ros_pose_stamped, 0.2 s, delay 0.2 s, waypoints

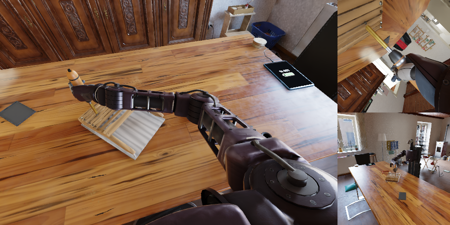R 632 91 197, 100 6 -8, -7 98 -19, 0, tips 16 58 95, 18 62 105, 4 35 103, -10 47 101, -23 54 92. Base. Head -24 53. Camera 120 -31 578, 55 -24 -80, -41 -91 0
pose: {position: {x: 0.6318, y: 0.0910, z: 0.1973}, orientation: {x: -0.093, y: 0.729, z: -0.047, w: 0.676}}
gripper: {position: 0.0000}
thumb: {thumb_x: 0.0161, thumb_y: 0.0582, thumb_z: 0.0954}
index: {index_x: 0.0177, index_y: 0.0619, index_z: 0.1048}
middle: {middle_x: 0.0041, middle_y: 0.0354, middle_z: 0.1030}
ring: {ring_x: -0.0102, ring_y: 0.0467, ring_z: 0.1007}
little: {little_x: -0.0227, little_y: 0.0543, little_z: 0.0923}
base: {forward: 0.0000, left: 0.0000, turn_left: 0.000}
head: {pan: -0.419, tilt: 0.926}

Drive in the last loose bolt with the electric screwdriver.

pose: {position: {x: 0.6292, y: 0.0925, z: 0.1958}, orientation: {x: -0.092, y: 0.730, z: -0.049, w: 0.676}}
thumb: {thumb_x: 0.0208, thumb_y: 0.0840, thumb_z: 0.0704}
index: {index_x: 0.0168, index_y: 0.0462, index_z: 0.1015}
middle: {middle_x: 0.0043, middle_y: 0.0290, middle_z: 0.0995}
ring: {ring_x: -0.0101, ring_y: 0.0465, ring_z: 0.1006}
little: {little_x: -0.0225, little_y: 0.0538, little_z: 0.0923}
base: {forward: 0.0002, left: 0.0000, turn_left: -0.001}
